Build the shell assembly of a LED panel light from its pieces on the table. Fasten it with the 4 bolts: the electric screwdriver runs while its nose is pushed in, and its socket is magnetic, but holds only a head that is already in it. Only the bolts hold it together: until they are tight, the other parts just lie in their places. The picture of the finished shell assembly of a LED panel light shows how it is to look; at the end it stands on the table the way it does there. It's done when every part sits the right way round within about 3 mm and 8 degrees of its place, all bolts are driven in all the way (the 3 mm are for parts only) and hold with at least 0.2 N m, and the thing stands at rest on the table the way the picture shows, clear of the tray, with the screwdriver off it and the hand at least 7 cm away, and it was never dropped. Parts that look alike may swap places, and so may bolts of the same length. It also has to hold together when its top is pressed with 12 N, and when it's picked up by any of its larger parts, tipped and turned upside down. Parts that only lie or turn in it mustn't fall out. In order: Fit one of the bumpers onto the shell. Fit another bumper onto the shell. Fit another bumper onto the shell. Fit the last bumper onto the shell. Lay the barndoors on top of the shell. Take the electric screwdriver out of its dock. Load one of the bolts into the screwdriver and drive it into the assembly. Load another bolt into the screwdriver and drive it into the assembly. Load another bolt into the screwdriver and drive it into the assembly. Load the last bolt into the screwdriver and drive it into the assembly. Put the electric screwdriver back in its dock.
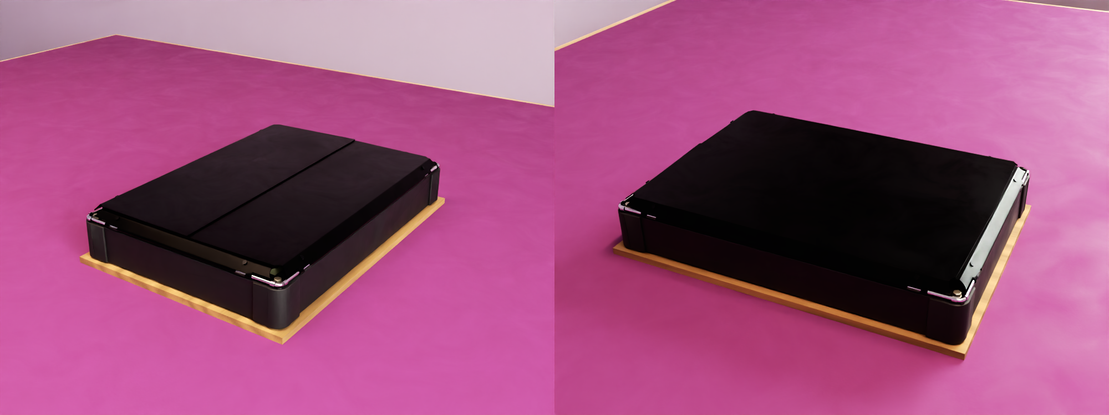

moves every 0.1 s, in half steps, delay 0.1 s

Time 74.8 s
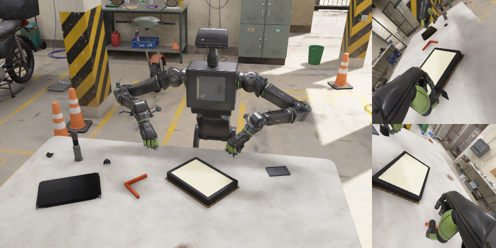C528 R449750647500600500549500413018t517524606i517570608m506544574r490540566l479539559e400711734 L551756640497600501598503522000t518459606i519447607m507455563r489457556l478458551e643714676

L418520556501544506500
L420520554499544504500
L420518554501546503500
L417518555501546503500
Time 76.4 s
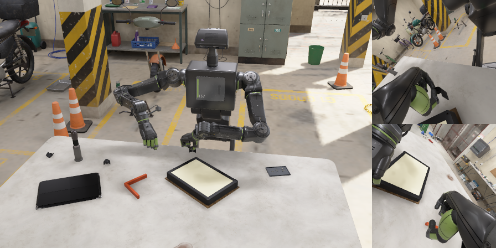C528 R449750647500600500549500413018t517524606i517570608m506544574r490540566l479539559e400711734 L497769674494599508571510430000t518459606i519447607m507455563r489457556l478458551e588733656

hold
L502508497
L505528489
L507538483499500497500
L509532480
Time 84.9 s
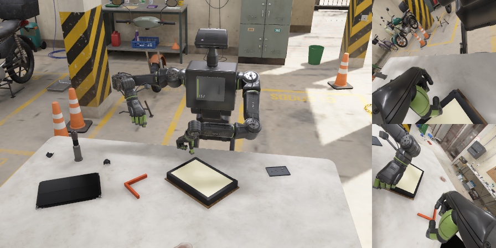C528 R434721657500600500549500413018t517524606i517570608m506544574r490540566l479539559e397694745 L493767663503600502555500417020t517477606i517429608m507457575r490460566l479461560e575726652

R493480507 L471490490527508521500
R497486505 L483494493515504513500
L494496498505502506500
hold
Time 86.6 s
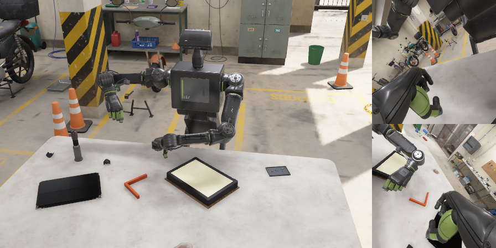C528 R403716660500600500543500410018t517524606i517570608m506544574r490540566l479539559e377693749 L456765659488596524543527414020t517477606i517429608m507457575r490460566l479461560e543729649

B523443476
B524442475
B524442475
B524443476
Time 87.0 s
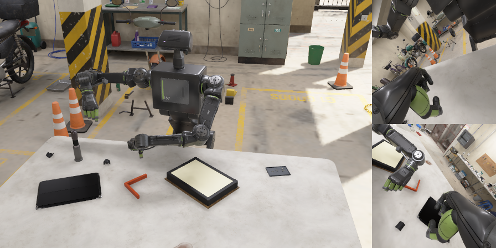C528 R371717665501600500536500407018t517524606i517570608m506544574r490540566l479539559e352693756 L424765660490596525536527411020t517477606i517429608m507457575r490460566l479461560e510729644

B522445477
B521449478
B519453480
B517459483
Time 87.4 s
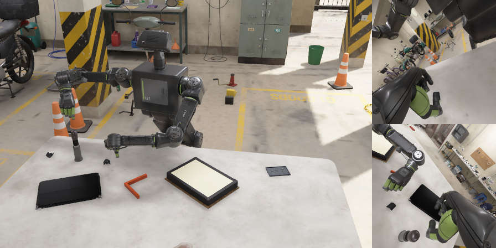C528 R341717671501600500530500405018t517524606i517570608m506544574r490540566l479539559e328693763 L394765663492596526530527408020t517477606i517429608m507457575r490460566l479461560e479729640

B515465485
B512473488
B508480492
B504489496
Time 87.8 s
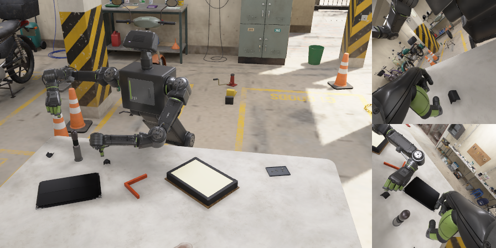C528 R324717676501600500526500403018t517524606i517570608m506544574r490540566l479539559e313693769 L376765665493596526526527407020t517477606i517429608m507457575r490460566l479461560e458729639

hold
hold
hold
hold
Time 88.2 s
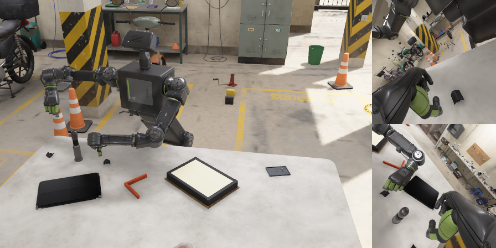C528 R323716677500600500526500403018t517524606i517570608m506544574r490540566l479539559e310693770 L375765666493596526526527407020t517477606i517429608m507457575r490460566l479461560e454729639

hold
hold
hold
hold
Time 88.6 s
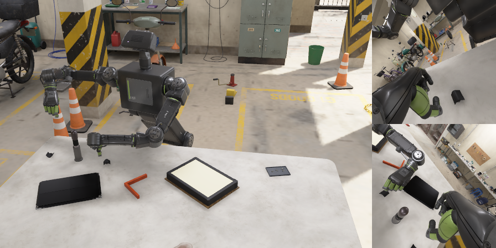C528 R322717677501600500526500403018t517524606i517570608m506544574r490540566l479539559e310693770 L374765666493596526526527407020t517477606i517429608m507457575r490460566l479461560e453729640

R504496501
hold
hold
L501514503
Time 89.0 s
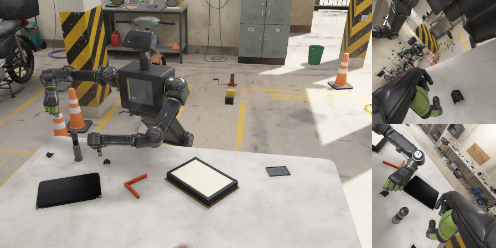C528 R322716677500600500526500403018t517524606i517570608m506544574r490540566l479539559e310693770 L374765666493596526526527407020t517477606i517429608m507457575r490460566l479461560e454729640

L501534506
L503546507500502500500
L503546507
L503532507
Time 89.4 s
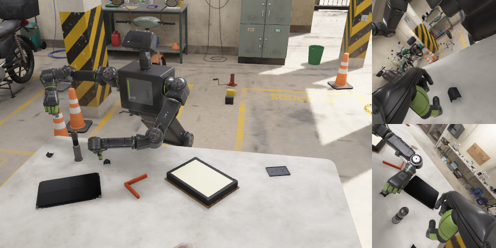C528 R322716677500600500526500403018t517524606i517570608m506544574r490540566l479539559e310693770 L374773666494596526525527407020t517477606i517429608m507457575r490460566l479461560e453731642

L502514504
hold
hold
hold
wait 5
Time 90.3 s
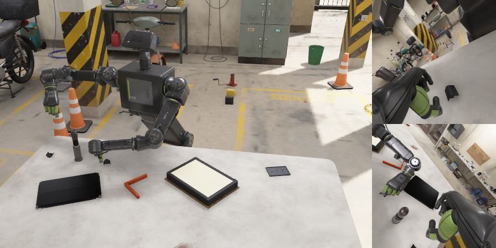C528 R322716677500600500526500403018t517524606i517570608m506544574r490540566l479539559e310693770 L374776667494596526525527407020t517477606i517429608m507457575r490460566l479461560e453733643

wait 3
L509502501
L525516505501502503500
L536530508
L532534507
L520530506
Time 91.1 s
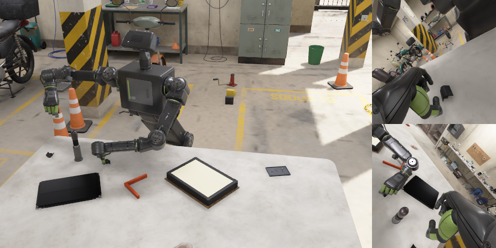C528 R322716677500600500526500403018t517524606i517570608m506544574r490540566l479539559e310693770 L378780668493596526524527407020t517477606i517429608m507457575r490460566l479461560e457736643

L509524504
L504518501
L502510501
L502506501
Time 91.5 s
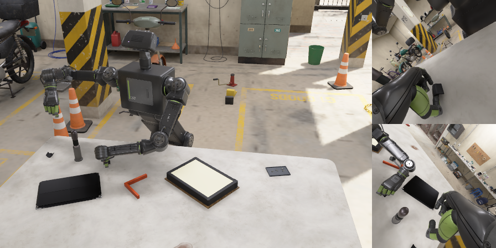C528 R322716677500600500526500403018t517524606i517570608m506544574r490540566l479539559e310693770 L381785669493596527524528407020t517477606i517429608m507457575r490460566l479461560e459739644

L503506502
hold
L503504499
hold
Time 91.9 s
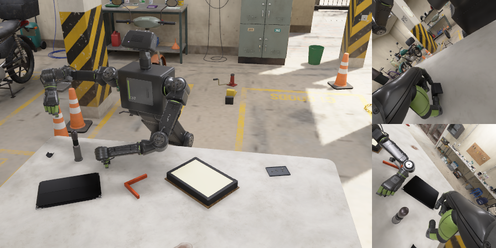C528 R322716677500600500526500403018t517524606i517570608m506544574r490540566l479539559e310693770 L380787669493596527524528407020t517477606i517429607m507457575r490460566l479461560e459739645

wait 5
L504502501
L504500501i499500502
L503498502
L502498504
L502500508
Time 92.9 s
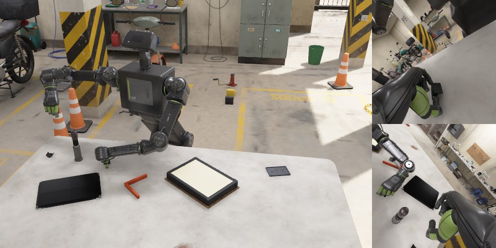C528 R322716677500600500526500403018t517524606i517570608m506544574r490540566l479539559e310693770 L381786669493596527524528407020t517477606i517429608m507457575r490460566l479461560e459739645

L502502508
L502502508
L503502507t500497500i500501500
L502500508t500496499i501505498m500500499l500500499
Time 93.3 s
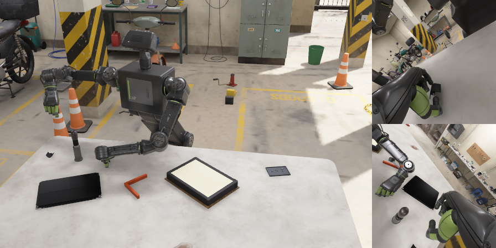C528 R322716677500600500526500403018t517524606i517570608m506544574r490540566l479539559e310693770 L380786670493596527524528407020t517477606i517428608m507457575r490460566l479461560e459739645

L500498510m500500498r500500498l500500498
L500498514t500498499m500500497
L499496516t500498500i500503500r500500498
L497496515t500498500i500503500m500500498l501499499e494496498
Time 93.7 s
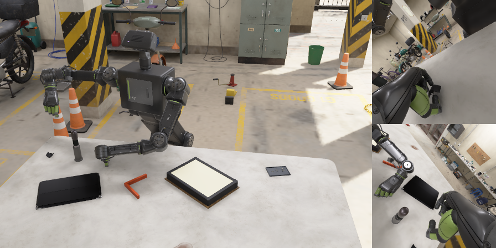C528 R322716677500600500526500403018t517524606i517570608m506544574r490540566l479539559e310693770 L380786672493596527524527407014t517474605i517433607m507457573r490460564l478461558e459740646

L497496512t500497499i500503499r500499498l501499499
L497494512t501495499i501504499m500499498l500499498
L497494515t501495499i501504499
Lt501495499i501505499r500500499l500500499
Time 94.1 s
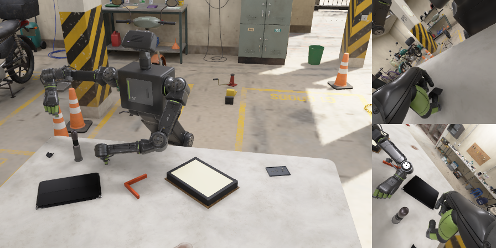C528 R322716677500600500526500403018t517524606i517570608m506544574r490540566l479539559e310693770 L379786675493596527524527407008t517470605i518437606m507457571r490459562l479460557e458739646

L499498504498500499500t500495499i500505499m500500499
L502500501488500497500t500495499i500505499r500500499
L500500500475500495500t501495499i501505499
L501498498467500492500t501495499i501505499m500500499l500500499
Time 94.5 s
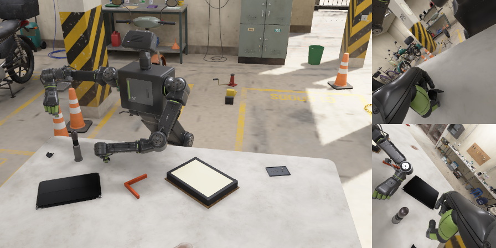C528 R322716677500600500526500403018t517524606i517570608m506544574r490540566l479539559e310693770 L378786676494597523524524406000t518463604i519443605m507456569r490459562l479460556e457739646

L503498499465500491500t501494498i501505499
L503498499475498495500t500494497i501506498r500499499
Lt500492497i501507497
Lt500491496i501508496m500500499
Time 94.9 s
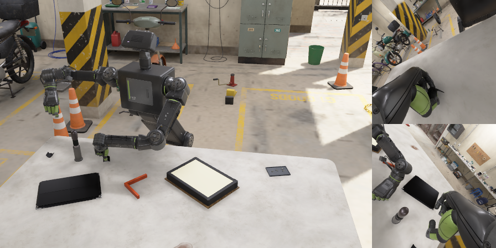C528 R322716677500600500526500403018t517524606i517570608m506544574r490540566l479539559e310693770 L378786675499600501525501403000t519460604i520446605m507456568r490459561l478460555e455735643

Lt500490495i501509495r500500499
Lt501489494i502510494l501500499
Li501511494m500500499
Lt501488493i499511493r500500499
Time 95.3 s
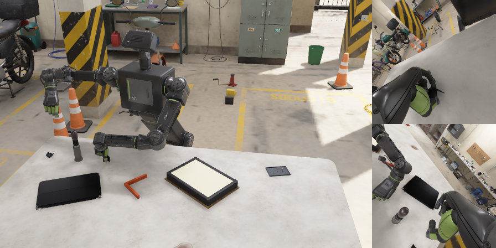C528 R322716677500600500526500403018t517524606i517570608m506544574r490540566l479539559e310693770 L378786675499600500526500403000t518460605i522446606m507456567r490458560l478460554e456735643

Lt502487492i501512492
Lm500500499l500499499
Lt503485491i503514491
Lt501492496i501508496
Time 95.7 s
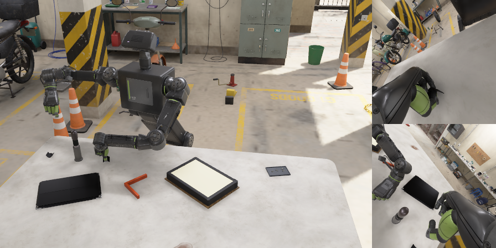C528 R322716677500600500526500403018t517524606i517570608m506544574r490540566l479539559e310693770 L378786675499600500526500403000t517460605i520446607m507456566r490459559l479460553e456735643

L503496502t500499500i500501500m500500501l500501501
L502496501500496500500t500502500i500498500
L501496498498486499500t500504500i500495500
L501498496500470500500t500507500i500493500m500500502r500500502l501500501
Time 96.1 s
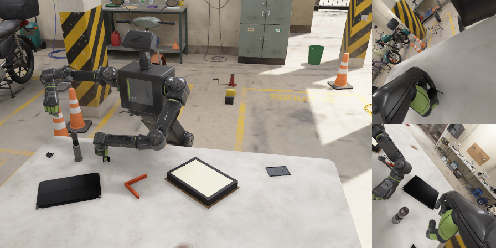C528 R322716677500600500526500403018t517524606i517570608m506544574r490540566l479539559e310693770 L378786675500600500527500404000t517461606i519446607m507456566r490458559l478460554e456735643

L498498492500452500500i499494500m500501504r500501504l501501502
L498496489500438500500t500503501i499497501m500501505r500501505l501501503
L496496488500430500500m500500503r500501503
L495496489500432500500t501499500i500501500m499500504r500500503l500500503
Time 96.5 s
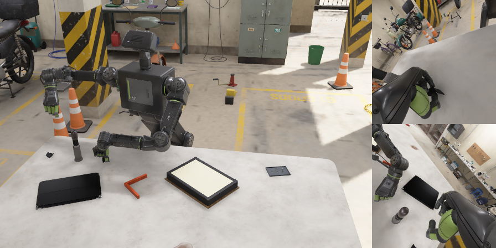C528 R322716677500600500526500403018t517524606i517570608m506544574r490540566l479539559e310693770 L378785673500600500557500418004t517467606i518439607m507457570r490459563l479461556e463738642

L496492492500446500500i500501500
L498488496501464503500
L499490497499480502500l500500501
Lt499496500i500505500
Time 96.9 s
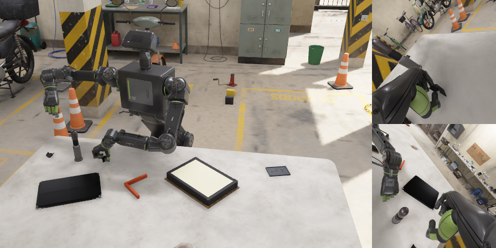C528 R322716677500600500526500403018t517524606i517570608m506544574r490540566l479539559e310693770 L376784671500600500584500446003t518466606i518439608m506457574r490459566l479461559e469741642

hold
L502498501500500500500t500497500i501505500
Li501505499
Lt500499500i500505499
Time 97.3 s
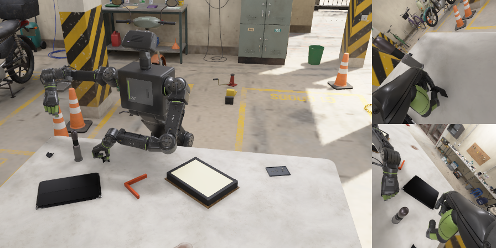C528 R322716677500600500526500403018t517524606i517570608m506544574r490540566l479539559e310693770 L376784671500600499586500449000t517463606i519444608m506457574r490459566l479461559e469741642

Lt500498500i500504500
Lt500501500i499500500
Lt500499499i500502499
Lt501496497i501504497m500500497r500500497l500500498
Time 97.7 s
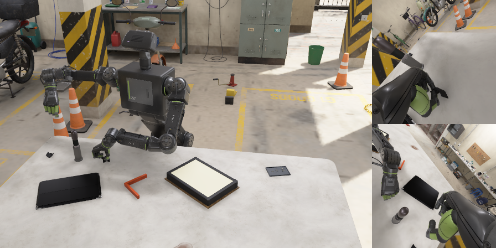C528 R322716677500600500526500403018t517524606i517570608m506544574r490540566l479539559e310693770 L376784671500600499586500449000t517462606i519447608m506457574r490459566l479461559e469741642

Li501505497l501500497
Lt501495498m500500497r500500497
Li501504498m500500497r500500497l501499497
L502494501m500500497
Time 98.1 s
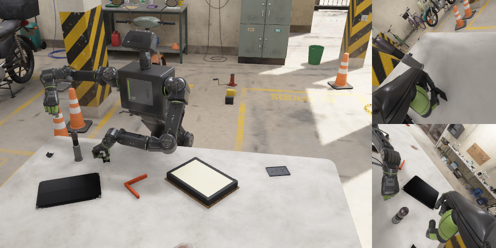C528 R322716677500600500526500403018t517524606i517570608m506544574r490540566l479539559e310693770 L376784671500600499586500449000t518461605i519448607m506457571r490459563l479461557e469741642

L502488501m500500497r500500497l500500498
L502478501i500505497m500500497r500500497l500500498
L502470501m500500497l500500498
L502462501m500500497r500499497l500499498
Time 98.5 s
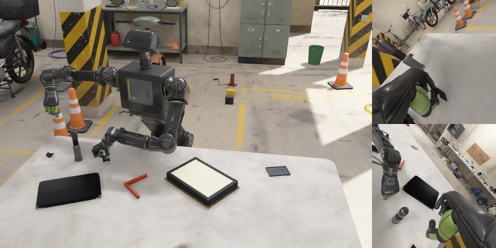C528 R322716677500600500526500403018t517524606i517570608m506544574r490540566l479539559e310693770 L376782671500600499586500449000t518461606i519448607m506457567r490460559l479460554e469740642

L502460504m500499498
L502468501l500499499
L502482501m500499499r499499499l500499499
Lm500499499
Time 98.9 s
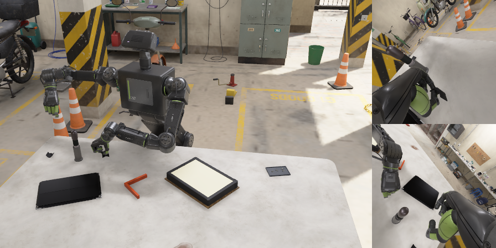C528 R322716677500600500526500403018t517524606i517570608m506544574r490540566l479539559e310693770 L376774671500600499586500449000t518461606i519448607m506456564r490459557l479459552e468737640

Lr500498499
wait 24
Li501505497
hold
hold
hold
hold
hold
hold
hold
hold
hold
hold
hold
hold
hold
hold
L506498499500498500500
L517496490500494500500
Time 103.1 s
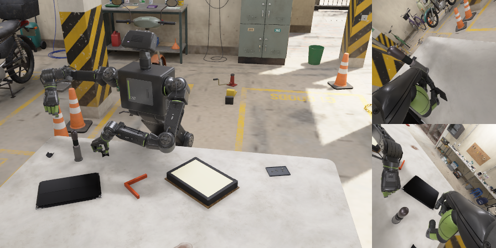C528 R322716677500600500526500403018t517524606i517570608m506544574r490540566l479539559e310693770 L376774671500600499586500449000t518461606i519448607m506455563r490457556l478459551e468737640

L532496478502486501500e537498489
L551494465501478503500
L566494453501470503500
L575494447502464504500
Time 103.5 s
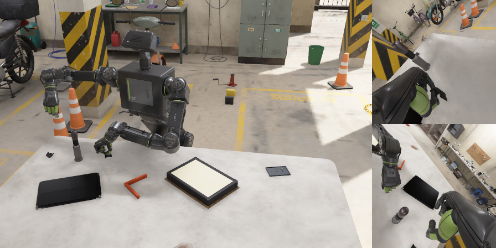C528 R322717677500600500526500403018t517524606i517570608m506544574r490540566l479539559e310693770 L382773667499600500591501458000t518461606i519448607m506455563r490457556l478459551e476737638

L580494443502462504500
L583496443501462503500
L583498443501462503500
L582498440501462503500t500496498
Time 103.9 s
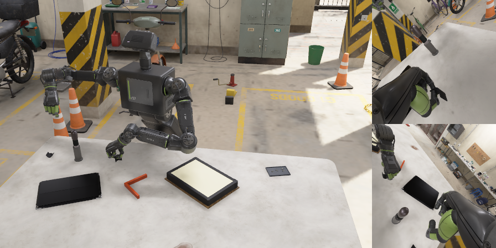C528 R322716677500600500526500403018t517524606i517570608m506544574r490540566l479539559e310693770 L399772654496600500599504485000t518461606i519448607m506455563r490457556l478459551e498737638

L582496440502462501500
L582494440502462504500
L581494442502462504500
L583494443501462503500
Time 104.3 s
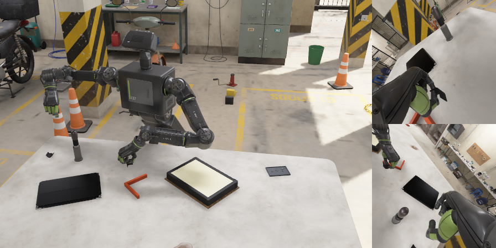C528 R322716677500600500526500403018t517524606i517570608m506544574r490540566l479539559e310693770 L416772641494600500599506514000t517461606i519448607m506455563r490457556l478459551e519733643

L583494443501462503500
L580492443501462503500
L581494442502462501500
L584494441501462503500
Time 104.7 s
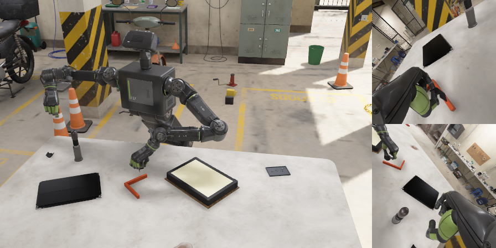C528 R322716677500600500526500403018t517524606i517570608m506544574r490540566l479539559e310693770 L433771629491600499591508541000t517461606i519448607m506455563r490457556l478459551e535725650

L584494441501462503500
L576494445501464503500
L563496454501470503500
L547498467502478501500
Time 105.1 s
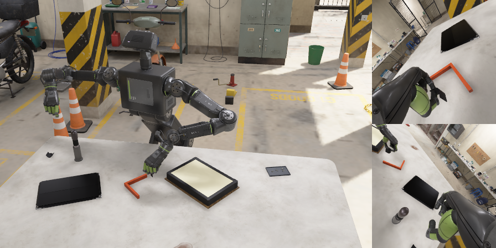C528 R322716677500600500526500403018t517524606i517570608m506544574r490540566l479539559e310693770 L451769616490599497575510565000t517461606i519448607m506455563r490457556l478459551e546714656

L531498480500486500500
L514498490500492500500
hold
hold
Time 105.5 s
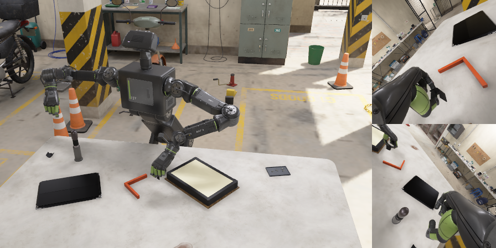C528 R322716677500600500526500403018t517524606i517570608m506544574r490540566l479539559e310693770 L458769611489599496567510573000t517461606i519448607m506455563r490457556l478459551e549709658

hold
Lt501496498
B493498499
B480495497
B469492495
